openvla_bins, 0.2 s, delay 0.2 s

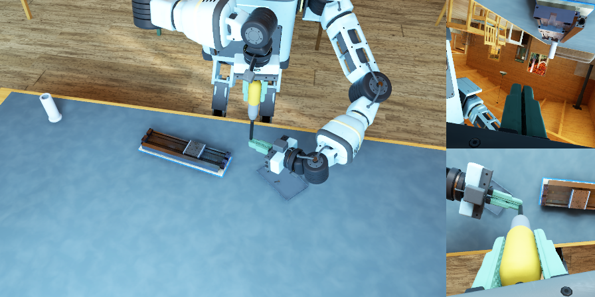R 84 -142 1025, 1 64 77, -100 -4 5, 34. L 94 -16 1163, -79 -34 50, -59 62 -52, 2. Base. Camera 1013, -1 -65 -76

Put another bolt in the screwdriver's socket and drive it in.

128 128 128 128 102 99 1 127 129 127 128 128 128 0 128 128 128
